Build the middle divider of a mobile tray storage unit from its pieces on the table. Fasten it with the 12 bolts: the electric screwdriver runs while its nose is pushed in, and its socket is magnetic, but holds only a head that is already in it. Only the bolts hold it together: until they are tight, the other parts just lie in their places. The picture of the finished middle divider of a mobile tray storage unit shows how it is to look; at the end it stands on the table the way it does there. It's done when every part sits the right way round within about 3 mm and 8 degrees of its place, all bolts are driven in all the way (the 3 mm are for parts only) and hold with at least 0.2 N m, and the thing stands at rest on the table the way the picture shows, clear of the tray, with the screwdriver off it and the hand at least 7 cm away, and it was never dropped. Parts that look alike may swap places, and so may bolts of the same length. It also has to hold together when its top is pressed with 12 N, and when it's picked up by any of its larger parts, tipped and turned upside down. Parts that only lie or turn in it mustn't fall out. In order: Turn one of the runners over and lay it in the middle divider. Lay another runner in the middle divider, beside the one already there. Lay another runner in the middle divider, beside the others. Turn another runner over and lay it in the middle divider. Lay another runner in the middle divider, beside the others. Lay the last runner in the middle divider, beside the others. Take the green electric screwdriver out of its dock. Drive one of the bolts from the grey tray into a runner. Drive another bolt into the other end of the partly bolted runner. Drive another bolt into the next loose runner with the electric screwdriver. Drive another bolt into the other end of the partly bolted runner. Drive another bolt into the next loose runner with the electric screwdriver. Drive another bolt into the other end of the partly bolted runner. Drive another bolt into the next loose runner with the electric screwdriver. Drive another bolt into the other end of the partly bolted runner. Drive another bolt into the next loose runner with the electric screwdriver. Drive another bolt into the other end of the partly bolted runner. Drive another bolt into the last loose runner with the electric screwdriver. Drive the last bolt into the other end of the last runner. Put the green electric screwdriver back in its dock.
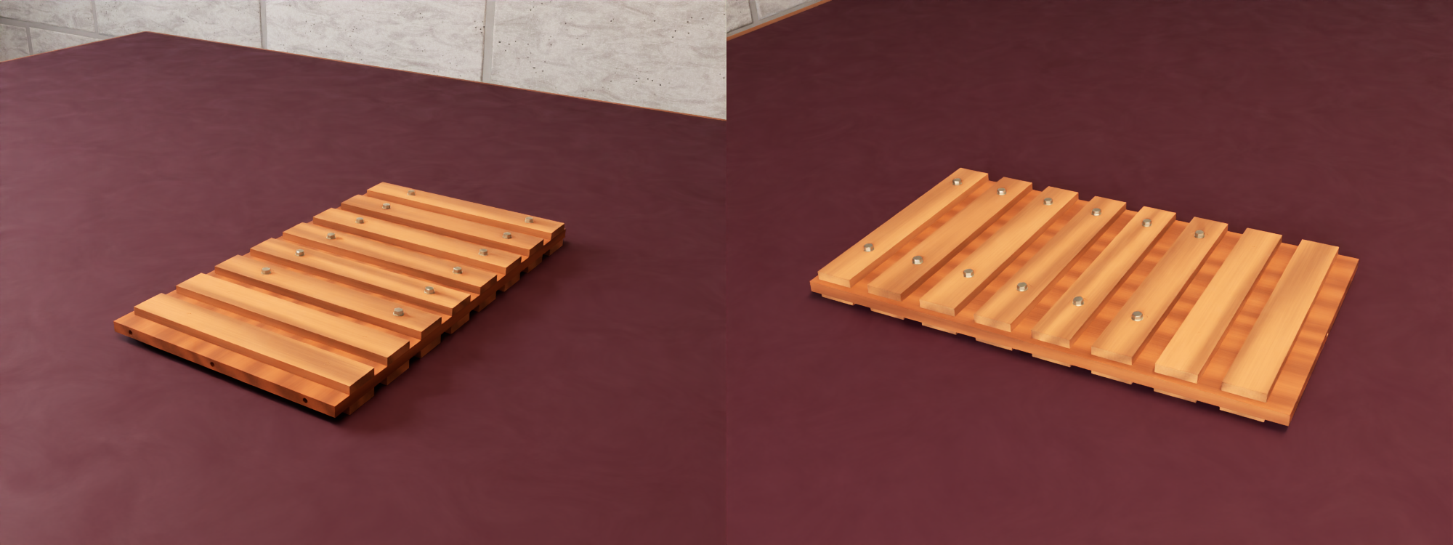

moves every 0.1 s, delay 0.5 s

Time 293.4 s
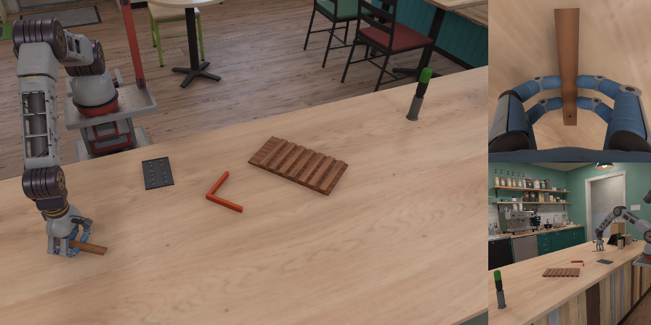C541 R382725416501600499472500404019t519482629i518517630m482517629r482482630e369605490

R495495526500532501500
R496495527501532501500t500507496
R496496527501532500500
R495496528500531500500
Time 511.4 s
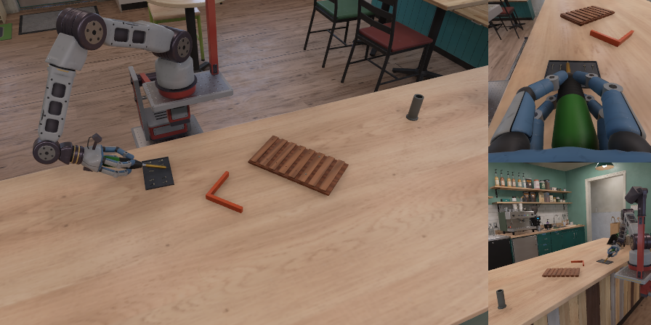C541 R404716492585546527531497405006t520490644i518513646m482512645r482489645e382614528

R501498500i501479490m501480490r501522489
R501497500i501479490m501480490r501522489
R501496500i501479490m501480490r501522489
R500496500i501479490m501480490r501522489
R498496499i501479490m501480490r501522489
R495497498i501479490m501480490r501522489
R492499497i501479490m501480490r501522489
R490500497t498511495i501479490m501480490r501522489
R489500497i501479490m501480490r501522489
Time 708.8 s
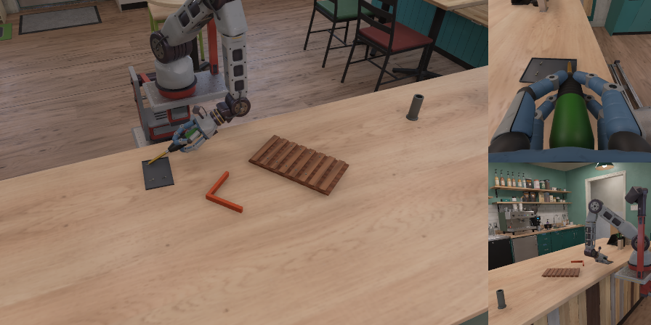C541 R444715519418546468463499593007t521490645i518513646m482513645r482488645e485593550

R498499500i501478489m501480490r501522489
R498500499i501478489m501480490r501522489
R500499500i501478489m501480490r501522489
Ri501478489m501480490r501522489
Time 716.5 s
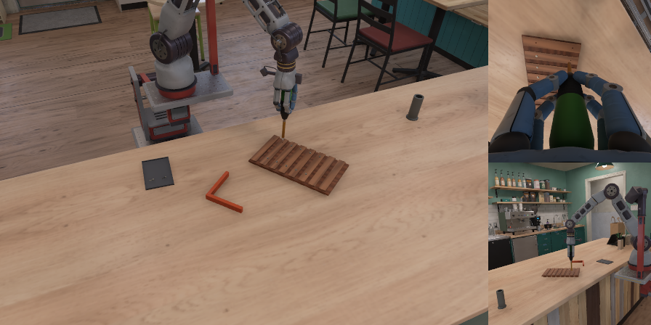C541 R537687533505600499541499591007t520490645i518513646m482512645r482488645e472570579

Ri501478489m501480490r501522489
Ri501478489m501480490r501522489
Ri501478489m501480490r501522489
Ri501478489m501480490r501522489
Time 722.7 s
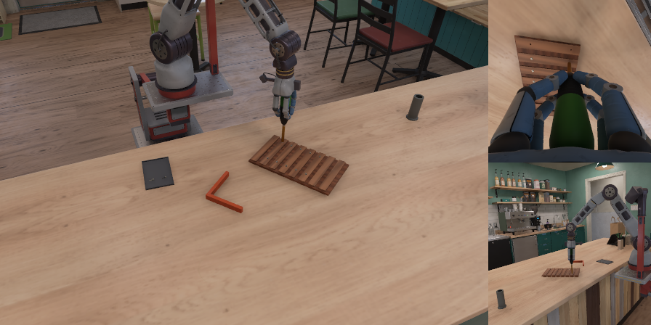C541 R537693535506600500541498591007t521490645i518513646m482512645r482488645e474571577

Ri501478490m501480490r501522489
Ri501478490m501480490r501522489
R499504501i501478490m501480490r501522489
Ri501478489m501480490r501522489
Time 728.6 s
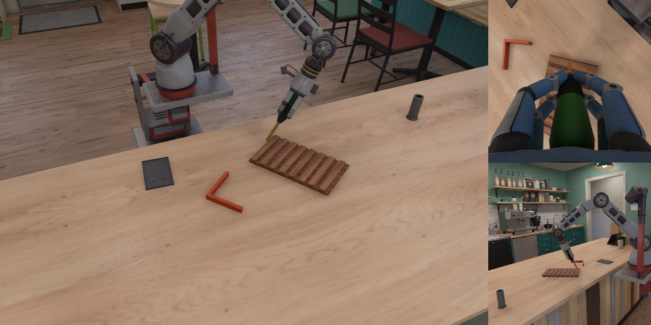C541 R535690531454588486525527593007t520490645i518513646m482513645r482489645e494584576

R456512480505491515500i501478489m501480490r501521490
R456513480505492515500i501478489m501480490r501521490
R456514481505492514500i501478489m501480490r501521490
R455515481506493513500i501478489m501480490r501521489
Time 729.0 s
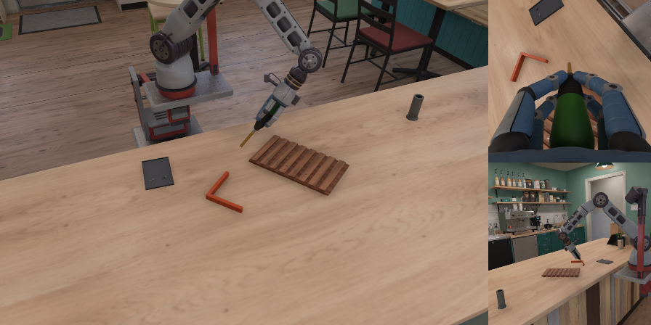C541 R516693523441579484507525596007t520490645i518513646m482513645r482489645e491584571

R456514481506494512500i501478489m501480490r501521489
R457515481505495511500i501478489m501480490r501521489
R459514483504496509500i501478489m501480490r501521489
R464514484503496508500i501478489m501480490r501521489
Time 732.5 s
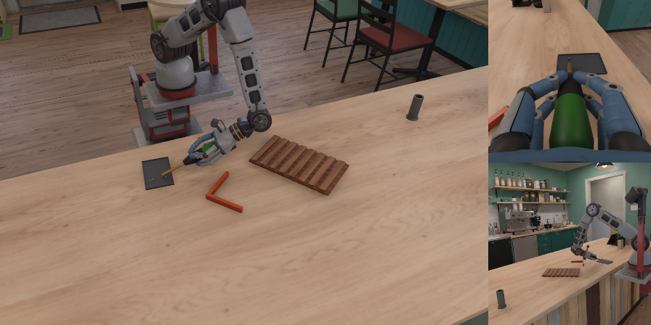C541 R460713498415546477474500596007t520490645i518513646m482513645r482489645e486600544

R495501499i501478489m501480490r501521489
R495502499i501478489m501480490r501521489
R495503499i501478489m501480490r501521489
R496503499i501478489m501480490r501521489
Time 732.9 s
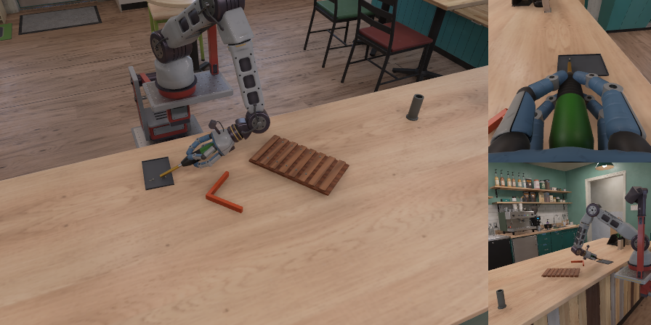C541 R459713497414546477474499596007t520490645i518513646m482513645r482489645e485600543

R497503499i501478489m501480490r501521489
R497502499i501478489m501480490r501521489
R495500499i501478489m501480490r501521489
R494499499i501478489m501480490r501521489
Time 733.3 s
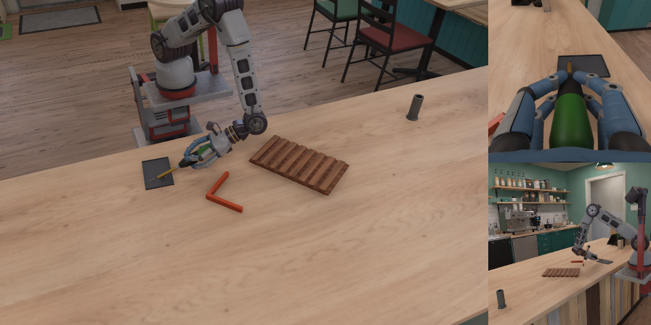C541 R456714496414547477474499596007t520490645i518513646m482513645r482489645e484600542

R495499500i501478489m501480490r501521489
R495500500i501478489m501480490r501521489
R494500500i501478489m501480490r501521489
R495499500i501478489m501480490r501521489
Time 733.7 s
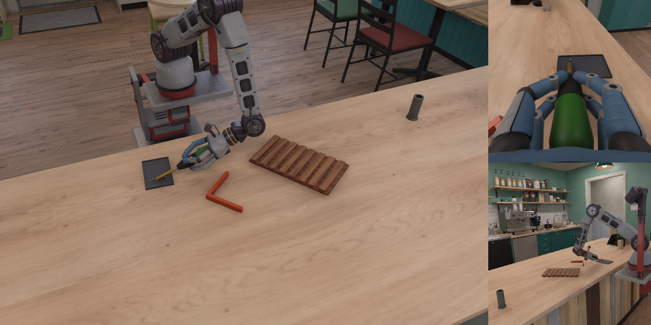C541 R455716495414546477474499596007t520490645i518513646m482513645r482489645e484601541

R496499501i501478489m501480490r501521489
R497499500i501478489m501480490r501521489
R497499500i501478489m501480490r501521489
R498499500i501478489m501480490r501521489
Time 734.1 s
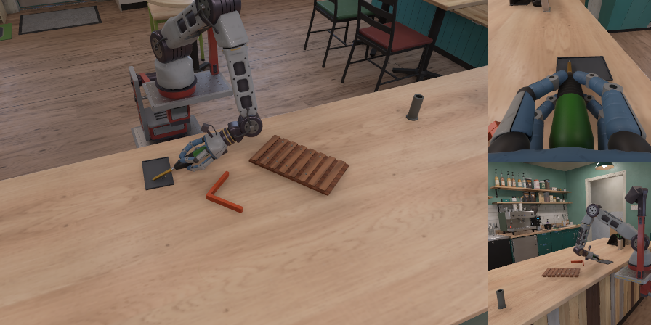C541 R452716495414546477474499596007t520490645i518513646m482513645r482489645e483601540

R497499500i501478489m501480490r501521489
Ri501478489m501480490r501521489
R498500499i501478489m501480490r501521489
R498500499i501478489m501480490r501521489
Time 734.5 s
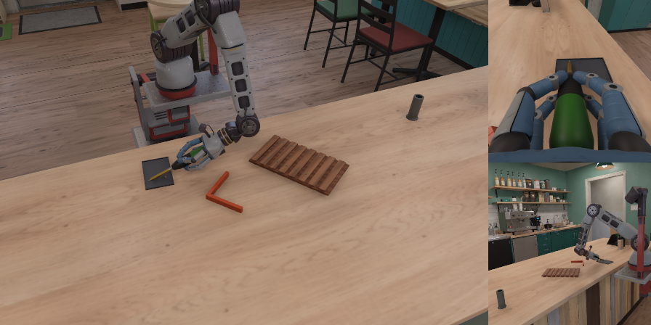C541 R450716495414546477474499596007t520490645i518513646m482513645r482489645e482600540

R497499499i501478489m501480490r501521489
R500499500i501478489m501480490r501521489
Ri501478489m501480490r501521489
Ri501478489m501480490r501521489
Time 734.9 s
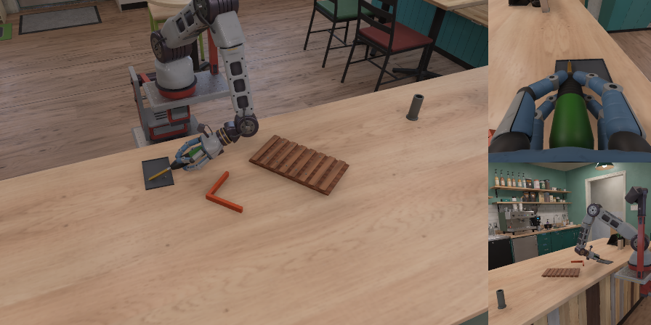C541 R449716495414546477474499596007t520490645i518513646m482513645r482489645e481600540

Ri501478489m501480490r501521489
Ri501478489m501480490r501521489
Ri501478489m501480490r501521489
Ri501478489m501480490r501521489
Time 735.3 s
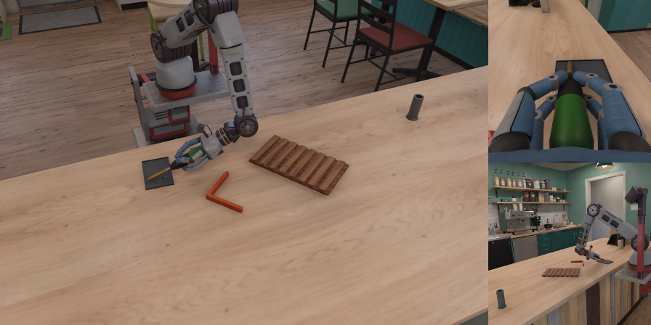C541 R449716495414546477474499596007t520490645i518513646m482513645r482489645e481600540

R500499501i501478489m501480490r501521489
R499497501i501478489m501480490r501521489
R499496500i501478489m501480490r501521489
R499496500i501478489m501480490r501521489
R501497500i501478489m501480490r501521489
R503497501i501478489m501480490r501521489
R506497501i501478489m501480490r501521489
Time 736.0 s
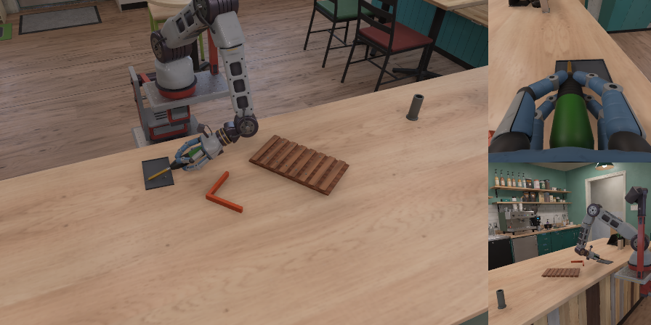C541 R449716495414546477474499596007t520490645i518513646m482513645r482489645e481600540

R508498502i501478489m501480490r501521489
R510499503i501478489m501480490r501521489
R511500504i501478489m501480490r501521489
R508499502i501478489m501480490r501521489
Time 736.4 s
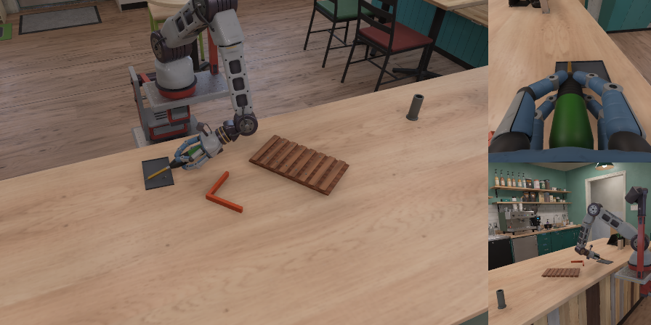C541 R449714495415547477474499596007t520490645i518513646m482513645r482489645e480599540

Ri501478489m501480490r501521489
Ri501478489m501480490r501521489
Ri501478489m501480490r501521489
Ri501478489m501480490r501521489
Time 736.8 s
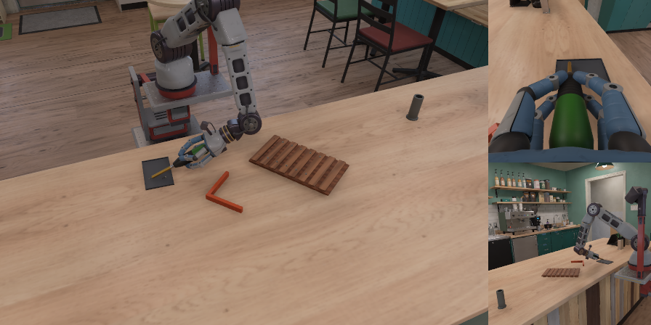C541 R453714496414546477474499596007t520490645i518513646m482513645r482489645e482599541

Ri501478489m501480490r501521489
Rt497512494i501478489m501480490r501521489
Ri501478489m501480490r501521489
Ri501478489m501480490r501521489
Ri501478489m501480490r501521489
Ri501478489m501480490r501521489
Ri501478489m501480490r501521489
Ri501478489m501480490r501521489
Ri501478489m501480490r501521489
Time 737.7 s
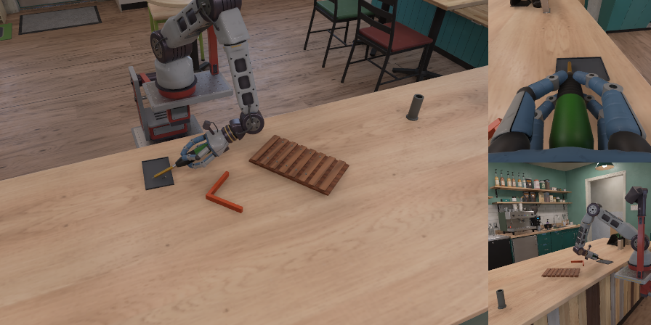C541 R454714496414546477474499596007t520490645i518513646m482513645r482489645e483599542

Ri501478489m501480490r501521489
Ri501478489m501480490r501521489
Ri501478489m501480490r501521489
Ri501478489m501480490r501521489
Ri501478489m501480490r501521489
Ri501478489m501480490r501521489
Ri501478489m501480490r501521489
Ri501478489m501480490r501521489
R501498501i501478489m501480490r501521489
R502495501i501478489m501480490r501521489
R503491501500501499500i501478489m501480490r501521489
R504488502i501478489m501480490r501521489
R508484504499501497500i501478489m501480490r501521489
R515482508498501495500i501478489m501480490r501521489
R522479512498502493500i501478489m501480490r501521489
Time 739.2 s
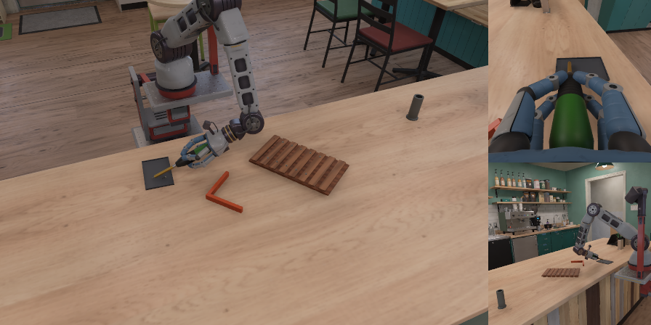C541 R454714497414546477474499596007t520490645i518513646m482513645r482489645e483599542

R529478515498503491500i501478489m501480490r501521489
R535477518498504488500i501478489m501480490r501521489
R539478520497505485500i501478489m501480490r501521489
R539478520497505483500i501478489m501480490r501521489
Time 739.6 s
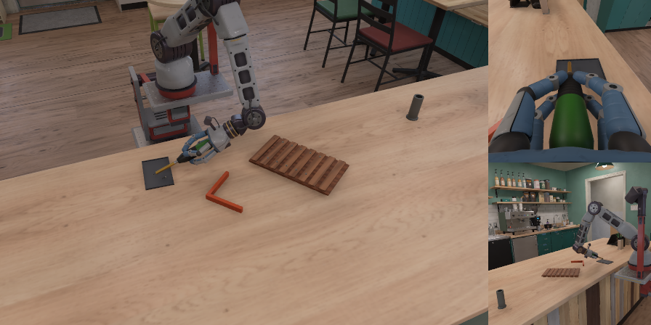C541 R456709498415548478475500597007t520490645i518513646m482513645r482489645e482595545

R536478519497506483500i501478489m501480490r501521489
R533480518497507483500i501478489m501480490r501521489
R531482517498508482500i501478489m501480490r501521489
R529483516498508482500i501478489m501480490r501521489
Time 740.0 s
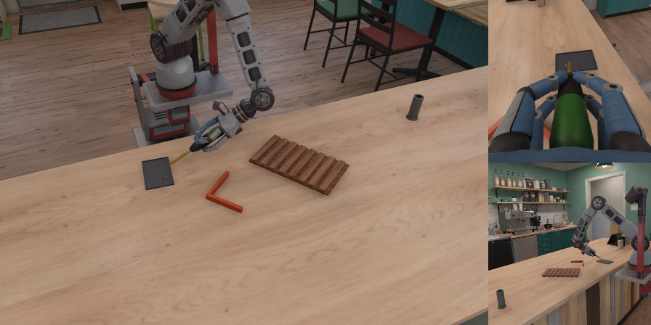C541 R468701504421558479479506598007t520490645i518513646m482513645r482489645e481586555

R527485515499508483500i501478489m501480490r501521489
R526487515499508483500i501478489m501480490r501521489
R525488515500509483500i501478489m501480490r501521489
R525489516500509483500i501478489m501480490r501521489
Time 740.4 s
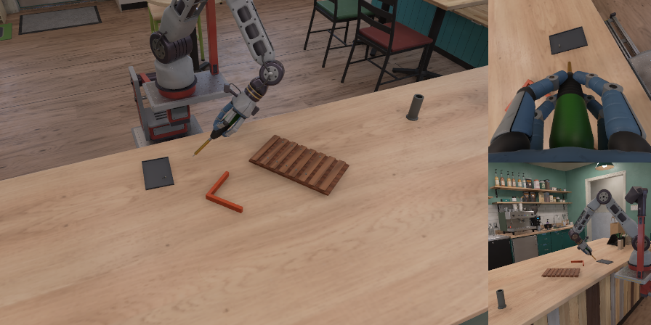C541 R484692512436575482490515598007t520490645i518513646m482513645r482489645e476577567

R526491516501509483500i501478489m501480490r501521489
R527492517501509483500i501478489m501480490r501521489
R529494517502510483500i501478489m501480490r501521489
R531497518502510483500i501478489m501480490r501521489
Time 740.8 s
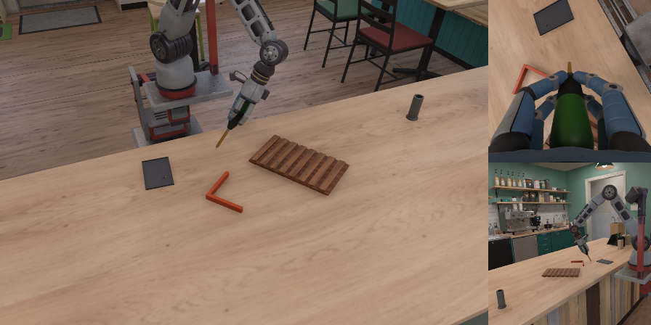C541 R496687519455588486505518598007t520490645i518513646m482513645r482489645e470570575

R532500519502509484500i501478489m501480490r501521489
R530502518502507487500i501478489m501480490r501521489
R527505516503506490500i501478489m501480490r501521489
R522507512502504493500i501478489m501480490r501521489
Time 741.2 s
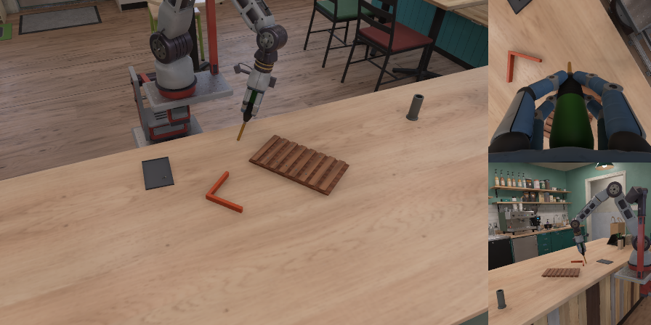C541 R507683527476597492522514597007t520490645i518513646m482513645r482489645e465566580

R516507508501503495500i501478489m501480490r501521489
R510506505501502497500i501478489m501480490r501521489
R506506503501501498500i501478489m501480490r501521489
R503505502i501478489m501480490r501521489
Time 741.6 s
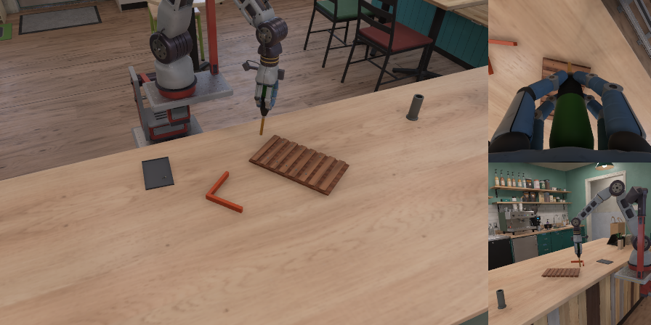C541 R521683535497600496536505593007t520490645i518513646m482513645r482489645e463565583

R501502501500500499500i501478489m501480490r501521489
Ri501478489m501480490r501521489
Ri501478489m501480490r501521489
Ri501478489m501480490r501521489
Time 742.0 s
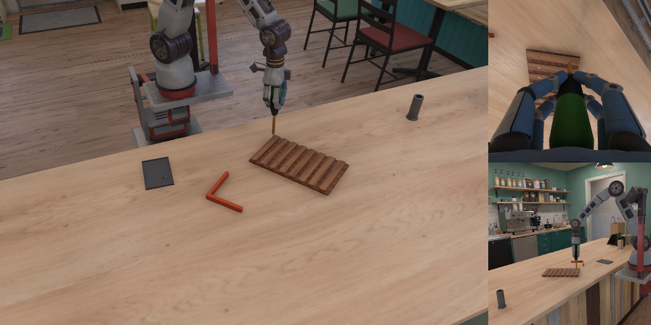C541 R529686539505600498541500591007t520490645i518513646m482513645r482489645e466566583

Ri501478489m501480490r501521489
Ri501478489m501480490r501521489
Ri501478489m501480490r501521489
Ri501478489m501480490r501521489
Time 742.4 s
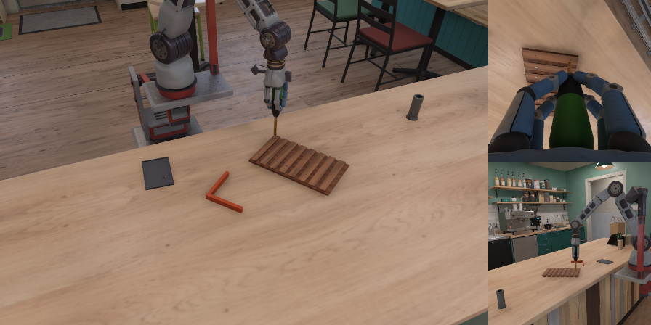C541 R529688539506600498541499591007t520490645i518513646m482513645r482489645e466566583

Ri501478489m501480490r501521489
R499500502i501478489m501480490r501521489
R499501503i501478489m501480490r501521489
R499501502i501478489m501480490r501521489
R500501501i501478489m501480490r501521489
R500501501i501478489m501480490r501521489
R500501501i501478489m501480490r501521489
